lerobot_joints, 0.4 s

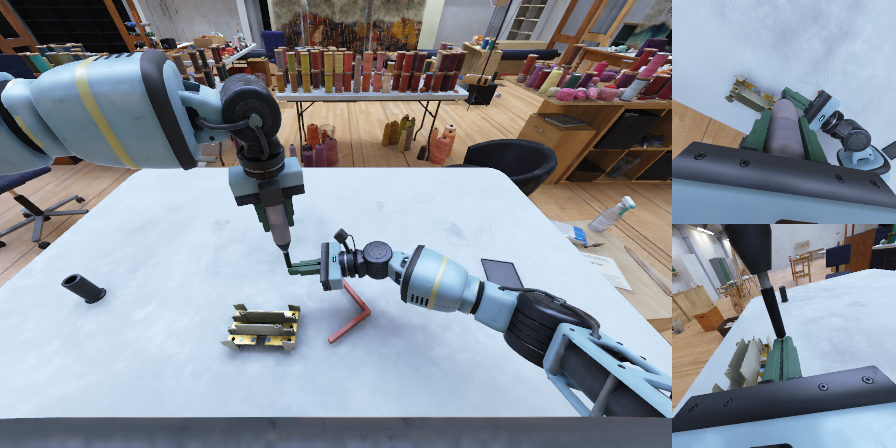R joints 73 20 -77 79 140 -33 89, 486 105 128, -1 99 -17, 100 1 0, 1. L joints 130 29 -101 99 -75 86 -93, 486 113 293, 1 1 -100, 32 -95 -1, 36. Torso joints 447. Base. Head 0 45. Camera 172 0 603, 71 0 -71, 0 -100 0
{"right_j1.pos": 72.8, "right_j2.pos": 20.4, "right_j3.pos": -77.4, "right_j4.pos": 79.1, "right_j5.pos": 140.2, "right_j6.pos": -32.7, "right_j7.pos": 89.0, "right_grip.pos": 1, "left_j1.pos": 130.4, "left_j2.pos": 28.6, "left_j3.pos": -101.0, "left_j4.pos": 98.8, "left_j5.pos": -74.8, "left_j6.pos": 86.0, "left_j7.pos": -93.0, "left_grip.pos": 33, "t1.pos": 447.1, "forward.pos": 0.0, "left.pos": 0.0, "turn_left.pos": 0.0, "pan.pos": 0.0, "tilt.pos": 45.1}

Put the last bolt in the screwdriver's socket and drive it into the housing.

{"right_j1.pos": 70.8, "right_j2.pos": 19.2, "right_j3.pos": -76.5, "right_j4.pos": 76.5, "right_j5.pos": 140.0, "right_j6.pos": -34.0, "right_j7.pos": 86.6, "right_grip.pos": 0, "left_j1.pos": 130.5, "left_j2.pos": 28.5, "left_j3.pos": -100.7, "left_j4.pos": 98.4, "left_j5.pos": -74.1, "left_j6.pos": 86.5, "left_j7.pos": -93.3, "left_grip.pos": 0, "t1.pos": 447.2, "forward.pos": 0.0, "left.pos": 0.1, "turn_left.pos": 0.0, "pan.pos": -0.1, "tilt.pos": 45.1}
